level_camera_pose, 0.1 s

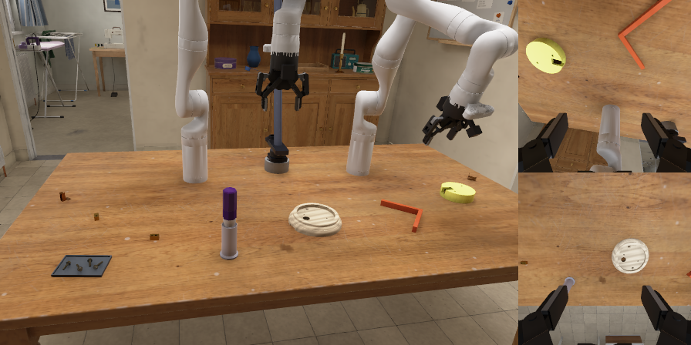R 72 232 1028, 0 100 0, 98 0 20, 85. L 561 321 1078, -5 91 42, -93 10 -34, 85. Camera 578, 2 39 92, 100 -4 0
R518558507500600500598500520085 L640580520495591542407510466085

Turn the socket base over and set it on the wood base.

L646583522495589545420523444085
